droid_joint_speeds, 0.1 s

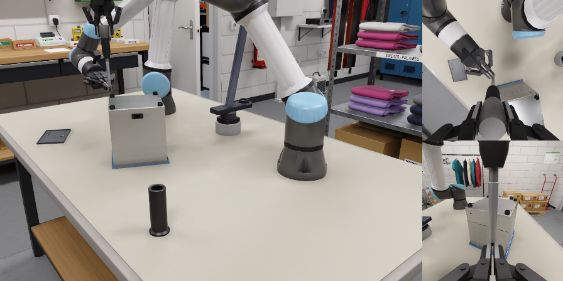R joints -34 -9 135 63 37 22, 381 -247 957, 1 96 -28, 100 -1 1, 2. L joints 53 33 39 73 91 103, 380 -224 1159, 2 1 -100, -77 64 -1, 34. Camera 964 1124 1275, -58 -74 -35, -79 62 0

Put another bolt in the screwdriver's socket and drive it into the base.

[0.00, 0.00, 0.00, 0.00, 0.00, 0.00, 1.00, 0.00, 0.00, 0.00, 0.00, 0.00, 0.00, 0.72]
